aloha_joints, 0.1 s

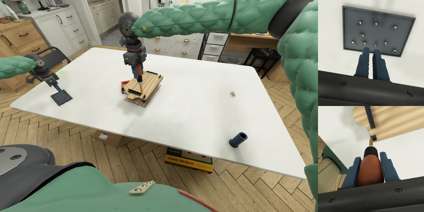R joints 105 5 -97 100 -76 83 19, 606 251 262, -1 -2 -100, 97 -26 -1, 35. L joints 54 95 -70 91 94 -73 147, 557 847 64, 1 -2 -100, 50 86 -1, 9. Torso joints 613. Camera 136 28 608, 63 15 -76, 24 -97 0
[0.937, 1.651, -1.219, 1.596, 1.634, -1.277, 2.558, 0.08, 1.826, 0.081, -1.686, 1.749, -1.333, 1.452, 0.327, 0.31, 0.613]

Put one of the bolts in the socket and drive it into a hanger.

[0.923, 1.642, -1.227, 1.573, 1.610, -1.261, 2.567, 0.08, 1.826, 0.081, -1.685, 1.748, -1.332, 1.453, 0.327, 0.00, 0.613]
